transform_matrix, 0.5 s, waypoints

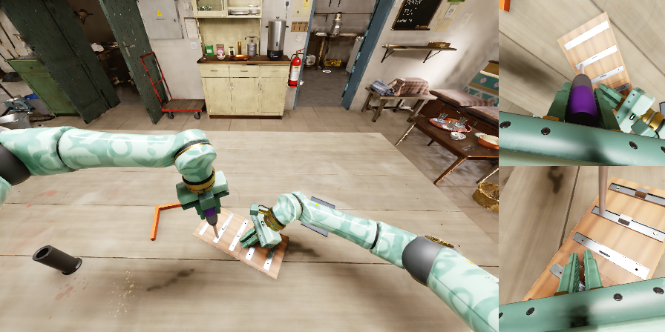R 393 23 784, -22 67 -70, 95 32 0, 9. L 412 117 935, 0 0 -100, 43 -90 0, 33. Base. Camera 163 2 1343, 73 2 -68, 2 -100 0
right matrix: -0.225 0.948 -0.223 0.393 0.667 0.317 0.675 0.023 0.711 0.003 -0.704 0.784; gripper: 0.009
left matrix: 0.902 0.433 -0.004 0.412 0.433 -0.902 -0.004 0.117 -0.006 0.002 -1.000 0.935; gripper: 0.033
base: 0.000 0.000 0.000

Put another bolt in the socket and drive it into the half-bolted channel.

right matrix: -0.226 0.949 -0.220 0.394 0.672 0.316 0.670 0.024 0.705 0.004 -0.709 0.778
left matrix: 0.902 0.432 -0.005 0.412 0.432 -0.902 -0.005 0.119 -0.007 0.002 -1.000 0.934; gripper: 0.023
